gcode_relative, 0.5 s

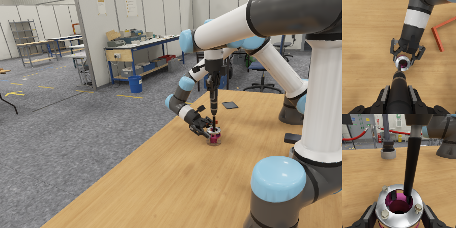R 392 -22 52, -89 21 -41, 23 97 1, 68. L 370 2 265, 2 -2 -100, 0 -100 2, 32. Camera 34 938 586, 48 -79 -38, -87 -49 -8

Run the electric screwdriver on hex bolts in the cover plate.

T1 G91 G1 X0.0 Y0.0 Z0.0 A0.0 B0.0 C0.0 S57.8
T2 G91 G1 X-0.5 Y-0.3 Z0.3 A0.0 B0.0 C0.0 S1.0
